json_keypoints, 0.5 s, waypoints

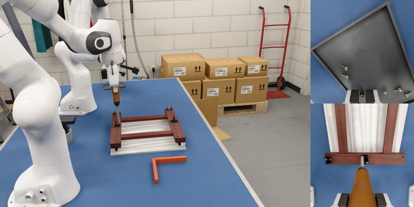R 266 0 238, 3 -1 -100, 1 -100 1, 35. L 205 748 23, 0 0 -100, -28 -96 0, 9. Camera 319 -1138 618, 9 92 -38, 99 -11 -3
{"right": {"points": [262.8, 0.7, 358.4, 265.9, 27.4, 238.2, 266.1, -27.8, 238.6]}, "left": {"points": [205.3, 747.6, 143.4, 201.3, 733.5, 23.4, 209.4, 761.8, 23.4]}}

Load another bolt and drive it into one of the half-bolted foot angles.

{"right": {"points": [266.2, -3.7, 355.8, 267.8, 6.9, 235.9, 267.9, -13.1, 235.8]}, "left": {"points": [204.9, 748.2, 136.9, 200.8, 733.9, 16.9, 209.0, 762.5, 16.9]}}
